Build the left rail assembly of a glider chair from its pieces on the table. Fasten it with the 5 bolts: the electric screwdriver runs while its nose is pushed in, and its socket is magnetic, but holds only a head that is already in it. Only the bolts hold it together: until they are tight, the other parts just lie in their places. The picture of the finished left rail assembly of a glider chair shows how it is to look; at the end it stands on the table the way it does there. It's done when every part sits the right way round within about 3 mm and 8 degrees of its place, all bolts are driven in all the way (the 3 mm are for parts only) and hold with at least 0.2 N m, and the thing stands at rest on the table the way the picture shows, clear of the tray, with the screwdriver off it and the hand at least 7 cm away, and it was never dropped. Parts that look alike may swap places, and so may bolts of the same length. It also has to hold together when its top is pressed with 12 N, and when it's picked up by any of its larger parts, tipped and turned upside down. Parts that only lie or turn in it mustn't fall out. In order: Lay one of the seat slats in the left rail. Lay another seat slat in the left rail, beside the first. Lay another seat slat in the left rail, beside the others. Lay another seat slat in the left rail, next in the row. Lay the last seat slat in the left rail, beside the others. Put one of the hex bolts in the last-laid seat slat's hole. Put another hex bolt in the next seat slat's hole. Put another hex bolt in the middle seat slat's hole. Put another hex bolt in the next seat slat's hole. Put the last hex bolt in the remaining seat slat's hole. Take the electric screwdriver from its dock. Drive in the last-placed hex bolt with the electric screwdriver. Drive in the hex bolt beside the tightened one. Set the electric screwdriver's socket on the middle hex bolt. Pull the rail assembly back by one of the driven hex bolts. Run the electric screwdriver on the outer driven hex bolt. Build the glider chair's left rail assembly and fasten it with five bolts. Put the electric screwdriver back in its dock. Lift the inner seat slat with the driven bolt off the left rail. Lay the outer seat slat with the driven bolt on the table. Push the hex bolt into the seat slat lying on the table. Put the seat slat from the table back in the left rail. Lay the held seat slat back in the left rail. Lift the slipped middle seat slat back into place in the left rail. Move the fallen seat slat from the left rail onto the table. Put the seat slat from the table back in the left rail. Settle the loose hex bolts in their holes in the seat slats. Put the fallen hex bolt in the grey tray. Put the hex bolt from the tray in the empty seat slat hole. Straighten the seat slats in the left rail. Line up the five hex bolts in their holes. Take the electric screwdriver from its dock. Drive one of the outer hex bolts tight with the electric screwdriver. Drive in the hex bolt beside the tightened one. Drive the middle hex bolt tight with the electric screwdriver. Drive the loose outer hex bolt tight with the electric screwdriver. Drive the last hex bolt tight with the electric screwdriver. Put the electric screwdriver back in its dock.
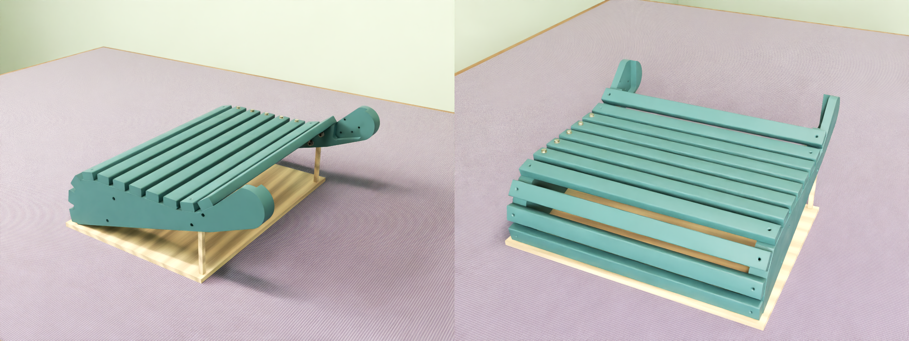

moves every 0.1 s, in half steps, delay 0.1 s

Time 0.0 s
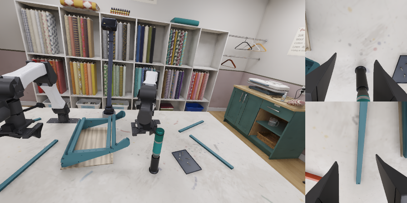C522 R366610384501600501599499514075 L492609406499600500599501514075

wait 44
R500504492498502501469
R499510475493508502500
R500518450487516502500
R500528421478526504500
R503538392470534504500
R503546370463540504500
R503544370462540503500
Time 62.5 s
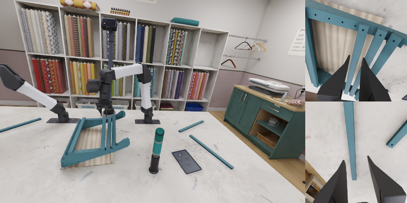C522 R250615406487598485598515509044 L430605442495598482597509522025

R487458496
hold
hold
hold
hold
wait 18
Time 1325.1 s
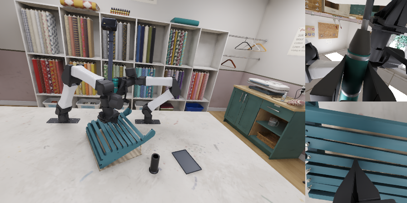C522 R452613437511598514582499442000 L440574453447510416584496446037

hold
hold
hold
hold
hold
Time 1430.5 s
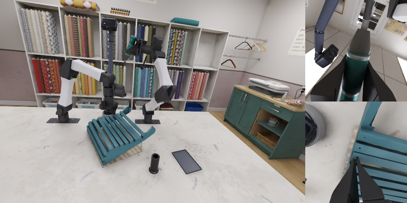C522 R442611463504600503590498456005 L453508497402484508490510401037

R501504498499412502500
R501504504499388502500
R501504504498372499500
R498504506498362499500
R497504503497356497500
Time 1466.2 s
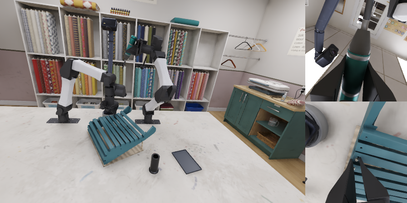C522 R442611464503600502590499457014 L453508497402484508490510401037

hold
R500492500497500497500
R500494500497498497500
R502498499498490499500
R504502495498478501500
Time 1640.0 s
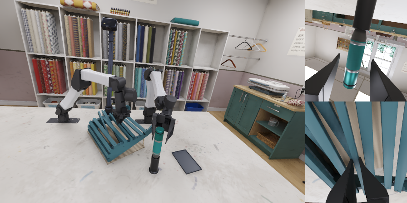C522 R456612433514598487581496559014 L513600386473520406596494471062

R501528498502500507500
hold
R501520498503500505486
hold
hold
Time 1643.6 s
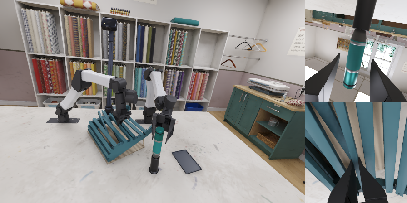C522 R456613433512598488581497559010 L513600386473520406596494471062

hold
hold
hold
hold
hold
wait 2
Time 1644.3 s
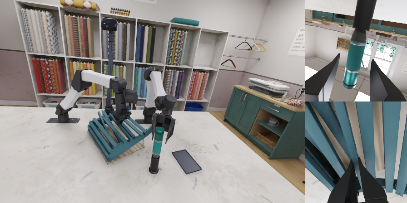C522 R456613433512598488581497559010 L513600386473520406596494471062

hold
hold
hold
hold
hold
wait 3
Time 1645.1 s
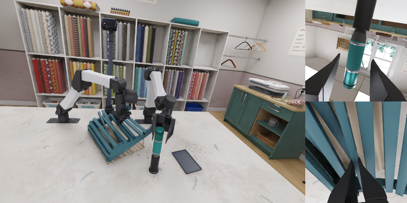C522 R456613433512598488581497559010 L513600386473520406596494471062

hold
hold
hold
hold
hold
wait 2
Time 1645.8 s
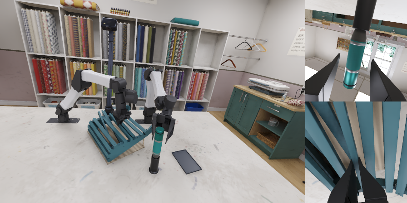C522 R456613433512598488581497559010 L513600386473520406596494471062

R502512501
R502504501501500502500
R502498501
R502490501
R500462500499500496500
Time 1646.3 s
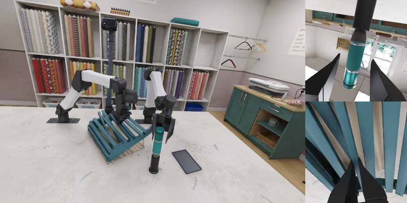C522 R456613433512598488581497559010 L513600386473520406596494471062

R499428502496500486500
R496412501495500480500
R490404499497498476500
R476398489501500469500
R460400474510500465500
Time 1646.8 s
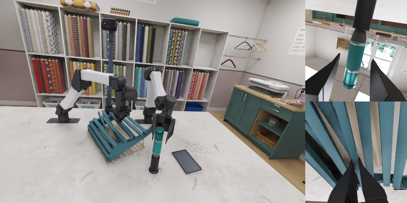C522 R457608433516598487581495559010 L513600386473520406596494471062

R433426453523502465500
R412458430533504466500
R398486420540504464500
R391502424545502461500
R393506439543502454500
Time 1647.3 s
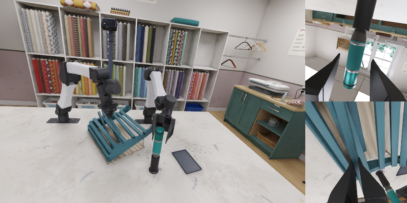C522 R443599423528596497583477551010 L513600386473520406596494471062

R397504455541500447500
R400502473538502442500
R405502484533504439500
R422498496525502443500
R443494502519502449500
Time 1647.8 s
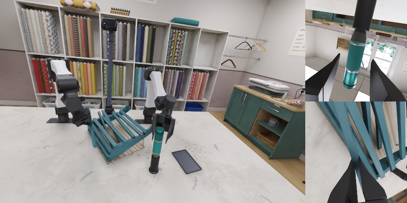C522 R421605414546588516581452534010 L513600386473520406596494471062

R472488504511498457500
hold
hold
R509480505
hold
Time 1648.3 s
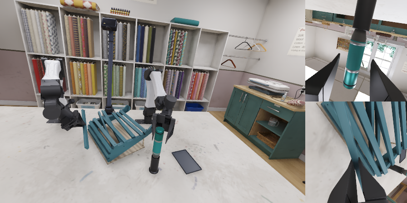C522 R415606414559578522573438528010 L513600386473520406596494471062

hold
hold
hold
hold
hold
hold
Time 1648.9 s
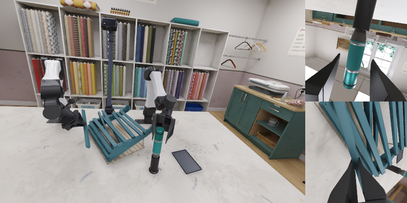C522 R415606414560577522571436529010 L513600386473520406596494471062

hold
hold
hold
hold
hold
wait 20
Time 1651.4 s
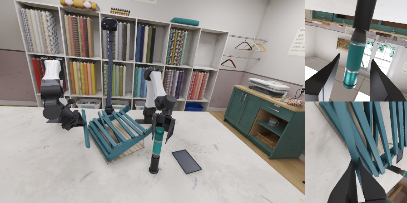C522 R415606414560577522571436529010 L513600386473521406596494471062

hold
hold
hold
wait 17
L498492506501502496462
L500476500498504491500
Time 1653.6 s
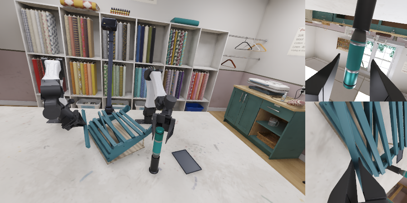C522 R415606414560577522571436529010 L513600386473521406596494471062

L497460497499510483500
L492444500500516473500
L485430502502522463500
L476426510504528457500
L464436523512534453500
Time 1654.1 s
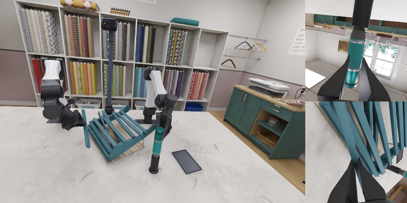C522 R415606414560577522571436529010 L513597386472523407594488468024

L454454536518536453500
L446470549522538452500
L437478557524542453500
L431484565524544453500
L425488570524548455500
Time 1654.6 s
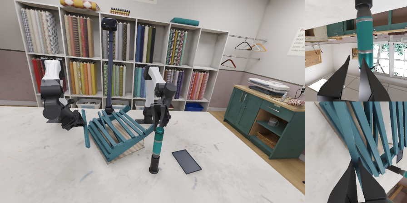C522 R415606414560577522571436529010 L507587388464534413582469453024

L420490574523548457500
L419494578523550457500
L416500581521552458500
L418504580520552460500
L421512579520554460500
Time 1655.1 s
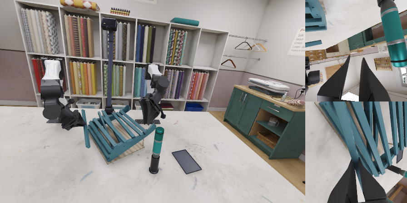C522 R415606414560577522571436529010 L493585396452551429560460431024

L426520574521554463500
L429522573520554462500
L433524572517554463500
L433530572517554463500
L434534574515556463500
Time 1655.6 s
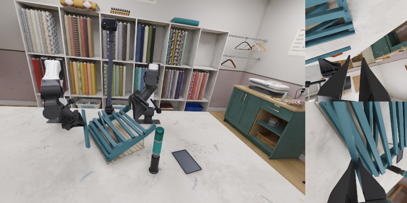C522 R415606414560577522571436529010 L479586407444566449529458414024

L436532575513556462500
L439530574511556464500
L443530573508556465500
L447534574508556465500
L453538576508556465500
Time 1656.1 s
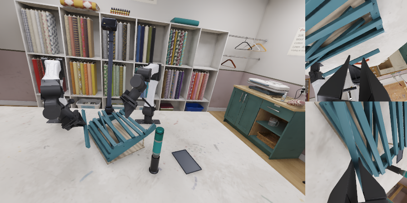C522 R415606414560577522571436529010 L466592419444578472494463407024

L458544577507556462500
L464548579507556462500
L469548576504556464500
L474550576502558463500
L480554575502558463500
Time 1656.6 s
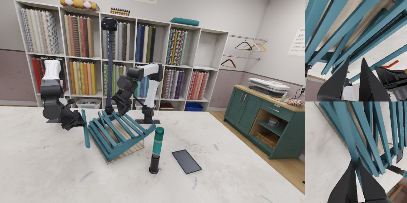C522 R415606414560577522571436529010 L456596431451587490461468414024

L482554576501558463500
L486552575500558465500
L489550572498558466500
L493548567498556466500
L498548556499548468500
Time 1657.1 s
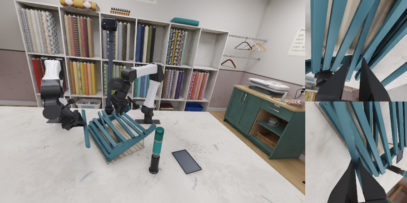C522 R415606414560577522571436529010 L450602444464593503432476431024

L502550542503538470500
L507550527506526473500
L510546515507516475500
L512538510
L510528507505506485500
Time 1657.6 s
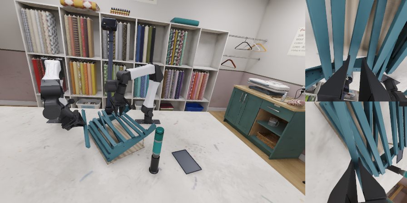C522 R415606414560577522571436529010 L448609451477597510417486447024

hold
hold
hold
hold
hold
hold
